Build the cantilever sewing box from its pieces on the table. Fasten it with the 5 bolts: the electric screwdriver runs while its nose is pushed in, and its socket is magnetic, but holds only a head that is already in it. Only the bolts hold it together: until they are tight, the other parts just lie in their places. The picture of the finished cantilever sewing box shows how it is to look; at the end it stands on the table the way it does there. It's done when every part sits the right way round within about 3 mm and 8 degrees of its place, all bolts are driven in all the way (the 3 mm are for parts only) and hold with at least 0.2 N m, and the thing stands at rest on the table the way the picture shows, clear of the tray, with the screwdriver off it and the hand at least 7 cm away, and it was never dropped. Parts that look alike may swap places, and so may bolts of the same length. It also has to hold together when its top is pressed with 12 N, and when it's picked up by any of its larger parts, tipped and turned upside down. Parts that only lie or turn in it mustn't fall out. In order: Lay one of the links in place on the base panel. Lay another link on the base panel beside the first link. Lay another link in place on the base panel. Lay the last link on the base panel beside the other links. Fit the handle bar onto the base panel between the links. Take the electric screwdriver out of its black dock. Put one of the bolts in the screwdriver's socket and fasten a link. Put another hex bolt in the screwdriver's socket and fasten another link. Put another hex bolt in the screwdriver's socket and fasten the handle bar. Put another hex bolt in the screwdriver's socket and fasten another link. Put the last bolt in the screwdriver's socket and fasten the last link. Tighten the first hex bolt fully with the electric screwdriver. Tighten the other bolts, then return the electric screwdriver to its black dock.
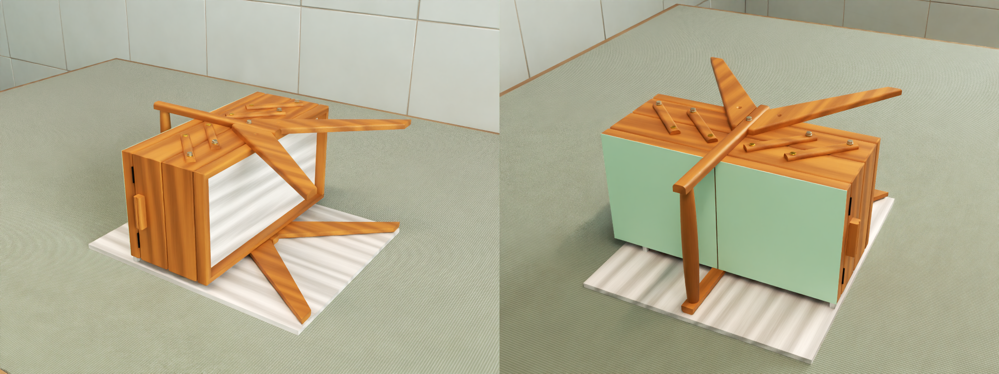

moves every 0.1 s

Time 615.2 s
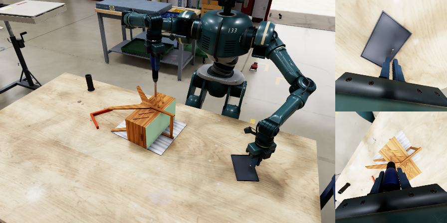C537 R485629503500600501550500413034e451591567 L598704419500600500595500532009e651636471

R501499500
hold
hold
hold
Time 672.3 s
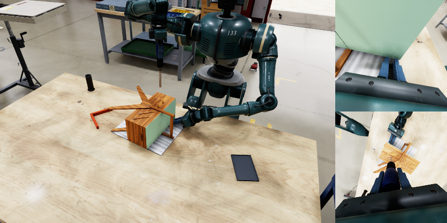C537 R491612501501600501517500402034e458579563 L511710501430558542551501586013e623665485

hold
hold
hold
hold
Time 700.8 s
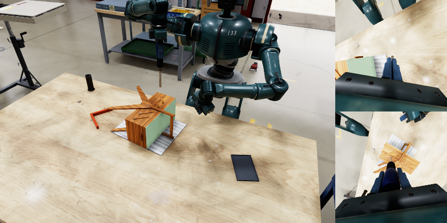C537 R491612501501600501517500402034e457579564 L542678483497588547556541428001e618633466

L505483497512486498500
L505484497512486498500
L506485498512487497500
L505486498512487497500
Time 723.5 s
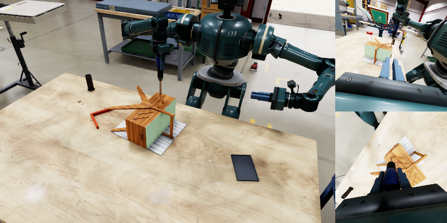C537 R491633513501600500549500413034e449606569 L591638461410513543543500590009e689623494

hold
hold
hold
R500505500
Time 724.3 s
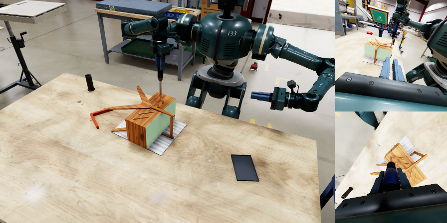C537 R491633513501600501549500413034e449606568 L591638461410513543543500590009e689623494

hold
hold
R500505500
hold
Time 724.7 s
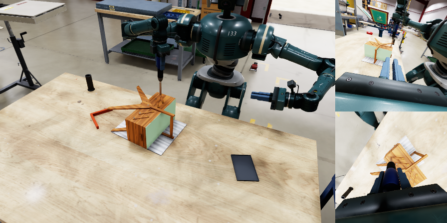C537 R491633513501600500549500413034e449606569 L591638461410513543543500590009e689623494

R500505499
R500505499
hold
hold
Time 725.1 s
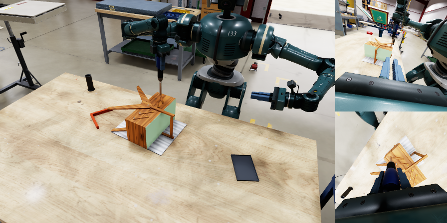C537 R491633513501600501550500413034e449606568 L591638461410513543543500590009e689623494

hold
hold
hold
Re502529490
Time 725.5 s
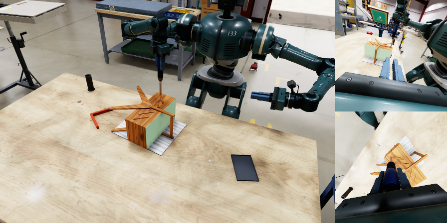C537 R491633513501600501549500413034e449606568 L591638461410513543543500590009e689623494

Le500500500
Re501511498
R500503500 Le499497499
R500498500e499497502
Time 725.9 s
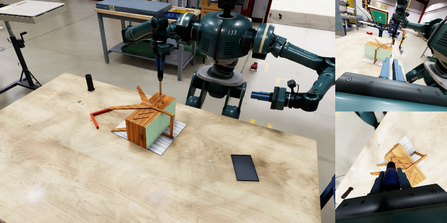C537 R491633513501600500549500413034e450613565 L591638461410513543543501590009e688623494

R500494500 Le500502500
R500492500e499490502
R500493499 L500500500e500502500
Re500494501
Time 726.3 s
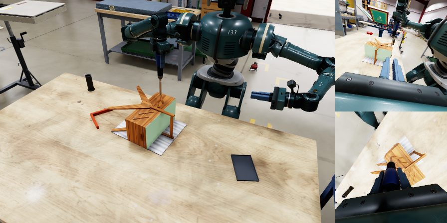C537 R491630513501600500549500413034e450609565 L591638460410513543543500590009e688623494

R500499500
hold
hold
hold
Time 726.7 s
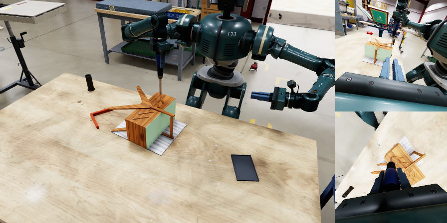C537 R491630513501600500549500413034e450609566 L591638460410513543543500590009e689624494

hold
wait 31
R500496499
R499489497e501490498
R494481490e502482497
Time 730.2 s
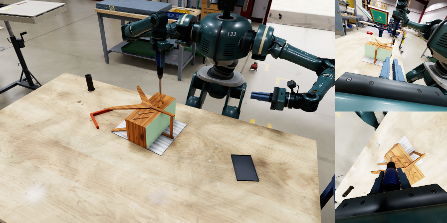C537 R491628512501600500549500413034e450607565 L591638460410513543543500590009e688623494

R487477480e505477493
R482476472e507476489
R480477466e510472486
R479482462e513470486
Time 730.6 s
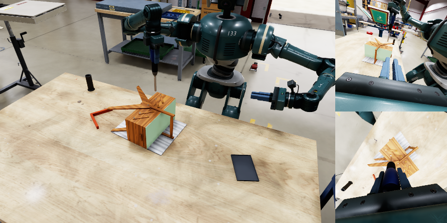C537 R484618501501600501549500413034e453596561 L591638460410513543543500590009e688623494

R477487460e515471485
R475493460e516473483
R474502460e518479481
R475510461
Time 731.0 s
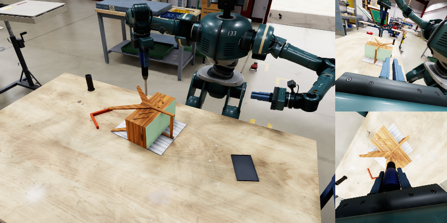C537 R473616483501600501549500413034e460585553 L591638460410513543543500590009e688624494

R477515462
R479519464
R481522468
R485522474
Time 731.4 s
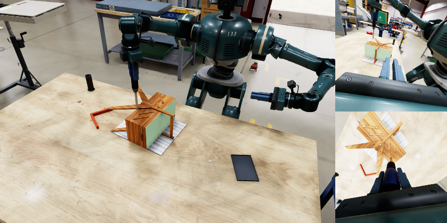C537 R464623468501600501549500413034e468588540 L591638460410513543543500590009e689624494

R491519485
R497513494
hold
R500501500
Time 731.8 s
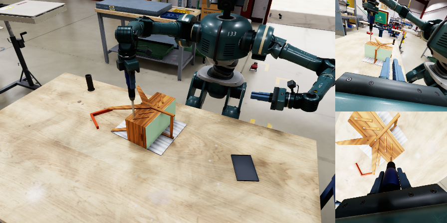C537 R461629464501600500549500413034e471591536 L591638460410513543543500590009e689624494

hold
hold
hold
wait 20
R501502500
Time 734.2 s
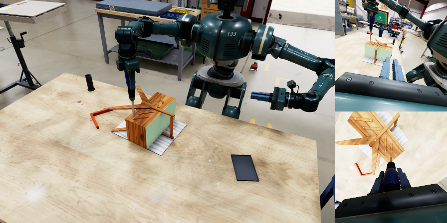C537 R461630464501600500549500413034e471591536 L591638460410513543543500590009e689624494

R501505500501500500500
R500505501
R500504501500501501500
R500502500500508501500
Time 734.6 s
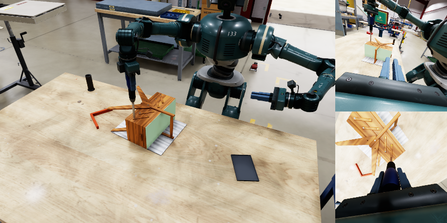C537 R462632464500600501547501412034e470592536 L591638460410513543543500590009e689624494

R499502499500515500500
R500502500500518500500
R502502500500519500500e498497503
R501502502500519500500
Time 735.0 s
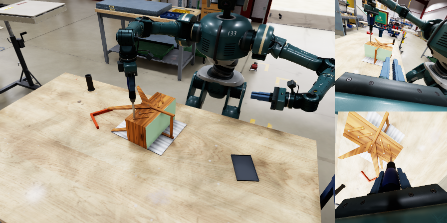C537 R462632464500600501521501402034e470591537 L591638460410513543543500590009e688623494

R500503503500519500500
R498503502500519499500
R497502500501518499500
R498503499501518500500
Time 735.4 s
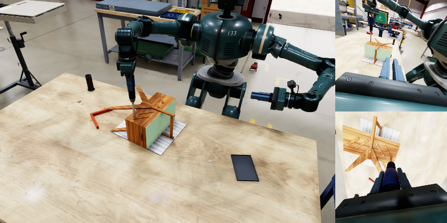C537 R461632464502600500493500400034e469591537 L591638460410513543543500590009e688623494

R500503498501519501500
R501503499501519501500
R502503500500519500500
R501504501500519500500
